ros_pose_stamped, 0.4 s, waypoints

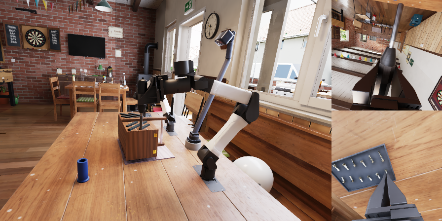R 204 -668 15, 0 0 -100, 17 99 0, 1. L 380 262 347, 97 -15 -17, 15 99 0, 34. Camera 474 923 483, -28 -93 -24, -96 27 7
right_pose: {position: {x: 0.2038, y: -0.6684, z: 0.0151}, orientation: {x: -0.085, y: -0.996, z: 0.000, w: 0.000}}
right_gripper: {position: 0.0015}
left_pose: {position: {x: 0.3801, y: 0.2624, z: 0.3466}, orientation: {x: 0.057, y: 0.762, z: -0.048, w: 0.643}}
left_gripper: {position: 0.0344}

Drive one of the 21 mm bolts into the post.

right_pose: {position: {x: 0.2147, y: -0.6544, z: 0.0430}, orientation: {x: -0.083, y: -0.996, z: 0.003, w: -0.003}}
right_gripper: {position: 0.0000}
left_pose: {position: {x: 0.3617, y: 0.2163, z: 0.3649}, orientation: {x: 0.139, y: 0.729, z: -0.108, w: 0.661}}
left_gripper: {position: 0.0245}
